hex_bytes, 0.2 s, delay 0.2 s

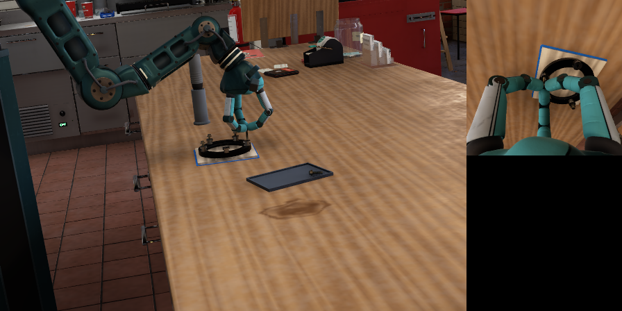R -10 382 1582, 0 100 0, -98 0 21, 4, tips 0 -11 136, 9 5 136, -9 5 135. Base. Camera 1194, -3 27 96, 99 11 0

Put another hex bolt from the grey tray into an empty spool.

7F2816818800800800FE8800800800800800800800800800800800800
